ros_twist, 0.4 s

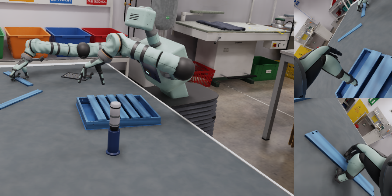R 818 -255 -2, 0 0 -100, 94 33 0, 28, tips 13 11 90, 13 68 91, 5 37 62. L 594 253 139, 0 0 -100, -91 41 0, 61, tips 13 10 103, 13 -89 104, 5 -37 62. Base. Camera 1020 1501 567, -46 -82 -35, -88 46 9

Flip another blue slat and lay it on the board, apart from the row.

right_twist: {linear: {x: 0.000, y: 0.000, z: 0.000}, angular: {x: 0.00, y: 0.00, z: 0.00}}
right_gripper: {position: 0.016}
right_thumb: {thumb_x: 0.002, thumb_y: 0.025, thumb_z: 0.001}
right_index: {index_x: 0.004, index_y: -0.025, index_z: 0.000}
right_middle: {middle_x: 0.000, middle_y: 0.000, middle_z: 0.000}
left_twist: {linear: {x: 0.000, y: 0.000, z: 0.000}, angular: {x: 0.00, y: 0.00, z: 0.00}}
left_gripper: {position: 0.060}
left_thumb: {thumb_x: 0.000, thumb_y: 0.000, thumb_z: 0.000}
left_index: {index_x: 0.000, index_y: 0.000, index_z: 0.000}
left_middle: {middle_x: 0.000, middle_y: 0.000, middle_z: 0.000}
cmd_vel: {linear: {x: 0.000, y: 0.000}, angular: {z: 0.000}}
